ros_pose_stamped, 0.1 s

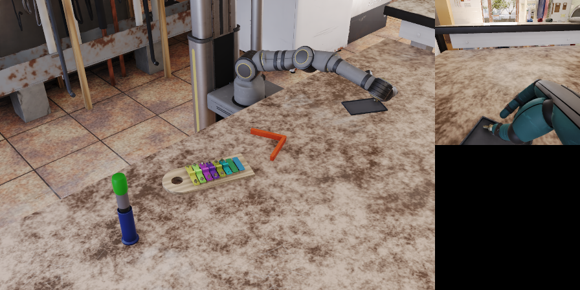R 529 241 44, -64 31 -70, 44 90 0, 5, tips 13 27 105, 13 51 105, 5 37 62. Base. Camera 1352 -1253 967, -63 52 -58, 65 76 -3
pose: {position: {x: 0.5292, y: 0.2414, z: 0.0440}, orientation: {x: -0.206, y: -0.899, z: -0.085, w: 0.376}}
gripper: {position: 0.0048}
thumb: {thumb_x: 0.0131, thumb_y: 0.0267, thumb_z: 0.1048}
index: {index_x: 0.0134, index_y: 0.0513, index_z: 0.1055}
middle: {middle_x: 0.0054, middle_y: 0.0369, middle_z: 0.0621}
base: {forward: 0.0000, left: 0.0000, turn_left: 0.000}

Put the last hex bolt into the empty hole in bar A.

pose: {position: {x: 0.5164, y: 0.2518, z: 0.0310}, orientation: {x: -0.202, y: -0.863, z: -0.106, w: 0.451}}
gripper: {position: 0.0046}
thumb: {thumb_x: 0.0132, thumb_y: 0.0265, thumb_z: 0.1048}
index: {index_x: 0.0134, index_y: 0.0515, index_z: 0.1055}
middle: {middle_x: 0.0054, middle_y: 0.0368, middle_z: 0.0614}
